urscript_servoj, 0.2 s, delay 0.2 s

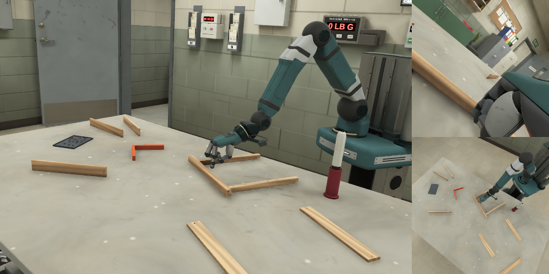R joints 2 33 122 -33 0, 640 0 35, 36 -1 -93, 93 -2 36, 0, tips 21 44 80, 18 47 124, 6 43 75. Torso joints 508. Base. Camera 1109 1094 501, -35 -89 -29, -93 35 6
servoj([0.0262, 0.5788, 2.1291, -0.5812, -0.0020])
rq_move(255)
set_thumb([0.021, 0.044, 0.080])
set_index([0.018, 0.047, 0.124])
set_middle([0.006, 0.043, 0.075])
set_torso([0.508])
set_base([0.000, 0.000, 0.0000])

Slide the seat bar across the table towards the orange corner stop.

servoj([0.0131, 0.6491, 2.0280, -0.5494, 0.0003])
set_thumb([0.021, 0.044, 0.081])
set_index([0.017, 0.048, 0.124])
set_middle([0.006, 0.043, 0.074])
